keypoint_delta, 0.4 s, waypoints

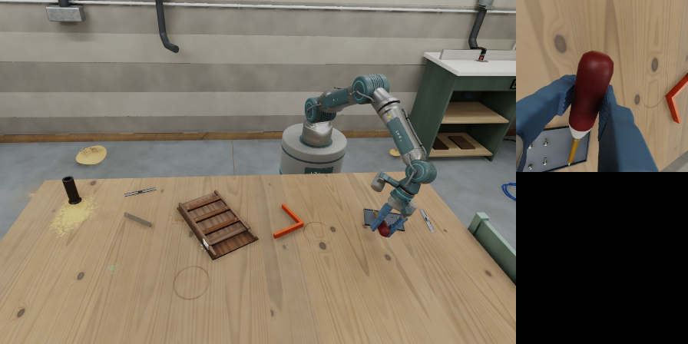R 446 824 875, -41 91 -10, -87 -36 33, 32. Base. Camera 1654, 2 56 82, 100 -3 0

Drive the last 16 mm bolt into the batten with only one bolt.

R500504501493498503510505496
